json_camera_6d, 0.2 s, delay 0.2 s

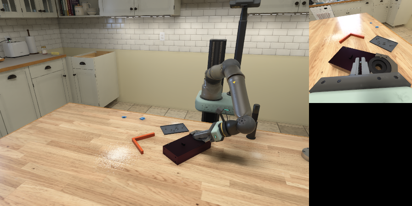R 204 154 971, -76 29 58, 49 -33 81, 6. Base. Camera 608, -2 -92 -38
{"arm": {"position": [0.204, 0.154, 0.971], "rotation": [-0.429, -0.896, -0.111, 0.489, -0.334, 0.805], "gripper": 0.006}, "base": [0.000, 0.000, 0.000]}

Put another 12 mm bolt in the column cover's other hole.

{"arm": {"position": [0.212, 0.175, 0.961], "rotation": [-0.388, -0.902, -0.189, 0.414, -0.353, 0.839], "gripper": 0.000}, "base": [0.000, 0.000, 0.000]}
